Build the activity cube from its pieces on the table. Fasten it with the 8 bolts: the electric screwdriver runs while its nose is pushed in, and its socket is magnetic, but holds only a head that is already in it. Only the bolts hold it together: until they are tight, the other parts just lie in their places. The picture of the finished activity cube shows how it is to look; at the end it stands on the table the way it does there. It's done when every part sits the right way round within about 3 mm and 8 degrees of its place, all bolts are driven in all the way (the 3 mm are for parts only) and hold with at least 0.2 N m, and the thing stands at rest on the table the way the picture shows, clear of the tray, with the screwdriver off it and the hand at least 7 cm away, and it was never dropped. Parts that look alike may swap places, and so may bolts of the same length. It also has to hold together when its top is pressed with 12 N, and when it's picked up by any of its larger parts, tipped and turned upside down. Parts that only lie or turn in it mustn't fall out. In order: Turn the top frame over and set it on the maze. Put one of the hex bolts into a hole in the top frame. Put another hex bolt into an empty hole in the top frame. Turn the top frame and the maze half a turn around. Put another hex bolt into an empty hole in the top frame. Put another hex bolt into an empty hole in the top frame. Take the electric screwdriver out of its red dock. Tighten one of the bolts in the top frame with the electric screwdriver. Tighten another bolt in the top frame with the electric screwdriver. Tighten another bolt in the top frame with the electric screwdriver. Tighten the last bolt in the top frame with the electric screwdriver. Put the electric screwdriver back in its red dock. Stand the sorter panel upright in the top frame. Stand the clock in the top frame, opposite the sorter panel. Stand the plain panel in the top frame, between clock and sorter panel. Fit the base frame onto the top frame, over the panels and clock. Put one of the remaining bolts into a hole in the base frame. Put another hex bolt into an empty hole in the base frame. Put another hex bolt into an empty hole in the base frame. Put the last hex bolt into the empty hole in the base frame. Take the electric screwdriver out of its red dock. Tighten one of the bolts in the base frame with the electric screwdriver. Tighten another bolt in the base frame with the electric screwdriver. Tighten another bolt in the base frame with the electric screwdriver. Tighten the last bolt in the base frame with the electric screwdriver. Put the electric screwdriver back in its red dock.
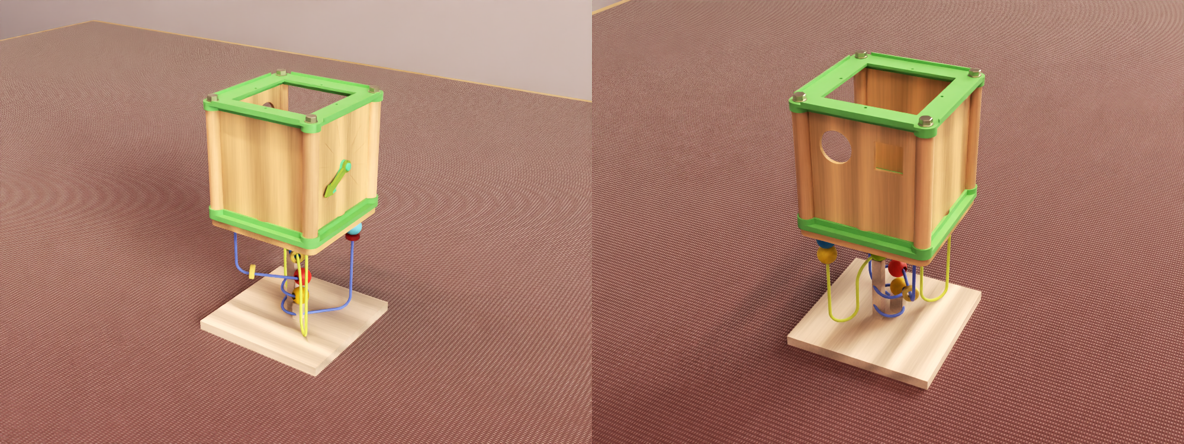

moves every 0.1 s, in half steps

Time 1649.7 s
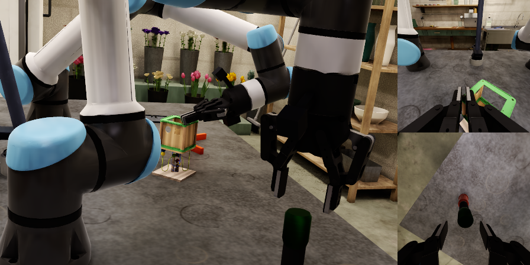C515 R541556388500600500416500554059 L501570535412535468466501594006

hold
L501504502
hold
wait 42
L500502500502500499514
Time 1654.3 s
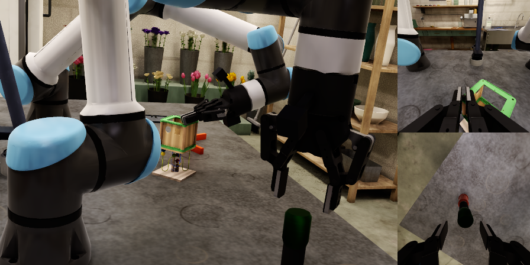C515 R541556388500600500416500554059 L501570535412535468466501594006

L500502500502500499506
hold
hold
hold
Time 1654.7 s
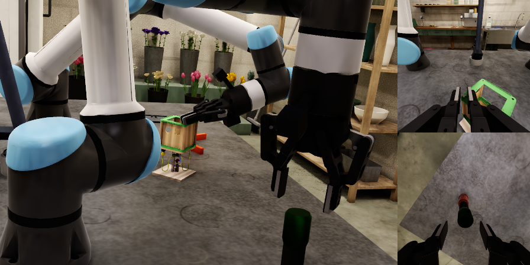C515 R541556388500600500416500554059 L501570535412535468466500594012

hold
hold
hold
hold
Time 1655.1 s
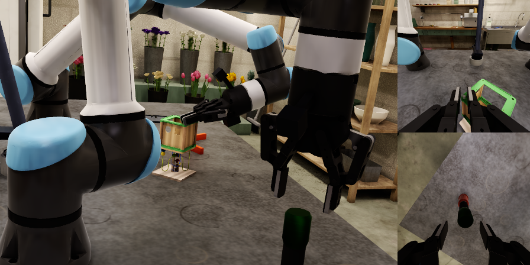C515 R541556388500600500416500554059 L501570535412535468466500594012

hold
hold
hold
hold
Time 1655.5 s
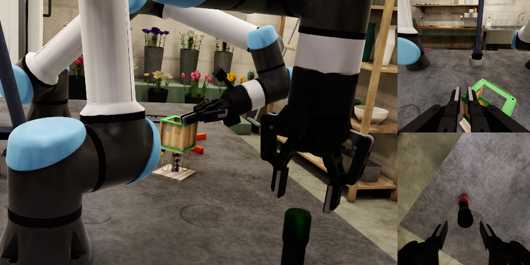C515 R541556388500600500416500554059 L501570535412535468466500594012

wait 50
L503498501
L505492502
L511480503501502497500
L515470508502502495500
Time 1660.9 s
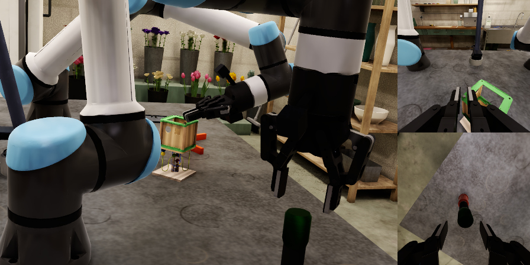C515 R541556388500600500416500554059 L502567536412537469466500594012

L516466521500504491500
L508466536497508486504
L495478557490512478500
L482490576486514474497
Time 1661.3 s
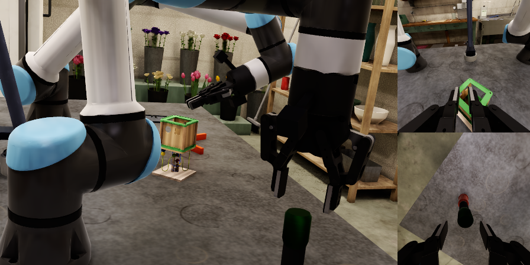C515 R541556388500600500416500554059 L503561546416546472473509596016

L473502589482516471500
L468508597478520468500
L466510598479522466500
L466512598481522465500
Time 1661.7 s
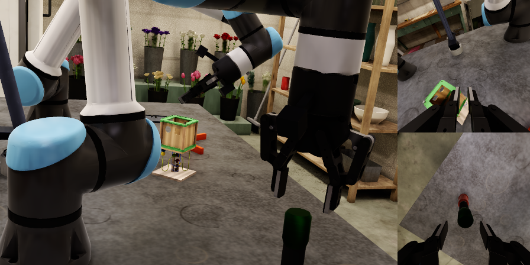C515 R541556388500600500416500554059 L496563566424560474491529595014

L466514598482524467500
L468516601483526468503
L470516600486526469500
L470518600485528467500
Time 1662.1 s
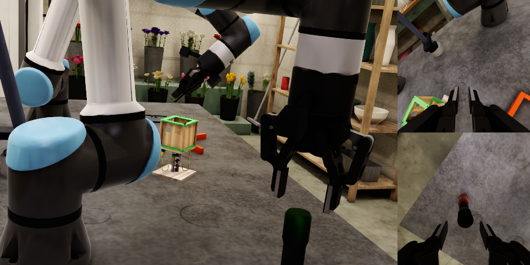C515 R541556388500600500416500554059 L489567588435572478516542589017

L471520598487528468500
L469520599488530470500
L466520600488532470500
L467520599490532469503
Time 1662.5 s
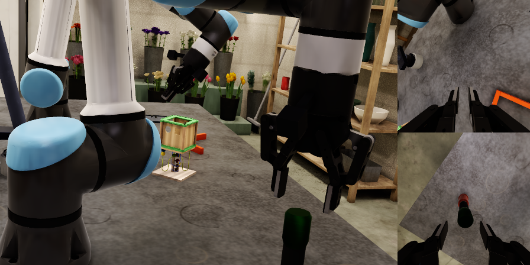C515 R541556388500600500416500554059 L482571609447583482544545578017

L466520598493532470500
L466520593494532472504
L467524595494534472500
L470526596495536473505
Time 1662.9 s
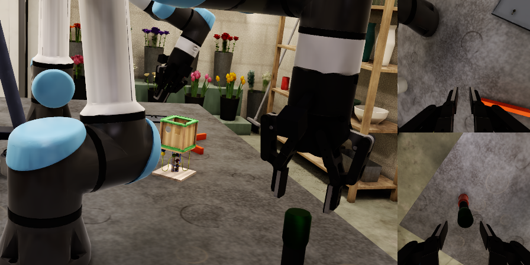C515 R541556388500600500416500554059 L475577630462591486569538561023

L469526599497536474500
L471526598499536473500
L470528596500536475500
L469530599502536474500
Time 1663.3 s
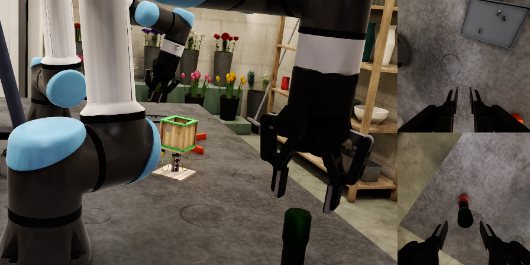C515 R541556388500600500416500554059 L470582648474596490587527542022

L467530599503536476505
L467530599505538475503
L469532594506536477500
L471536586506534478500
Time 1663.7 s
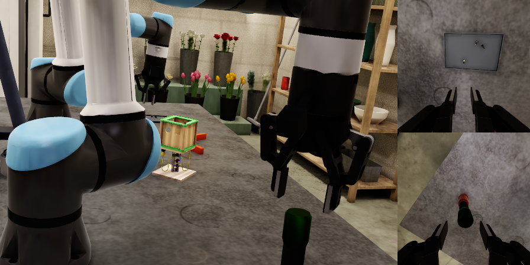C515 R541556388500600500416500554059 L462590671492600496599509514025

L478540569507528483500
L485542551507520487500
L491544530505510493500
L496542514504504498500
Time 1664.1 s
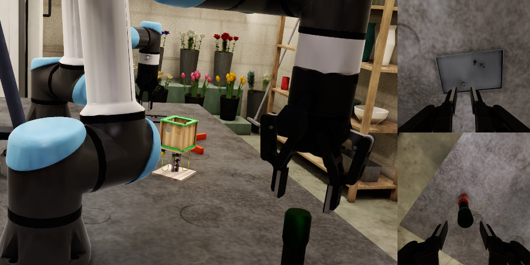C515 R541556388500600500416500554059 L459599681499600499600501502025

L500534504
L502522504
hold
hold
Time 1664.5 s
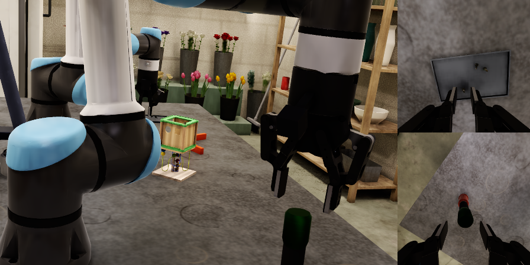C515 R541556388500600500416500554059 L459603681499600499600501502025

hold
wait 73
L500502500500498500497
L499504503500494500500
L497506504500490500494
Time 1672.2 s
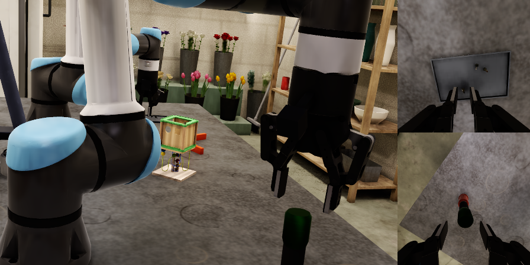C515 R541556388500600500416500554059 L459603682499600500600501504022

L498508505500486500500
L498508505500486500496
L497508504500488500500
L498508501
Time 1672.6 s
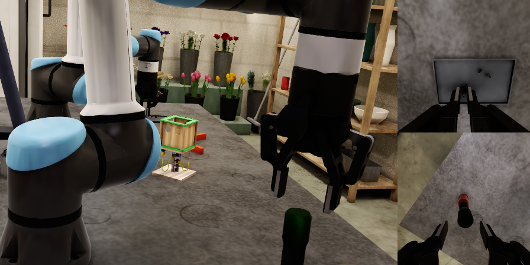C515 R541556388500600500416500554059 L459605682499600500599501513012

L500508500
L500508500
L500506500
L500504500
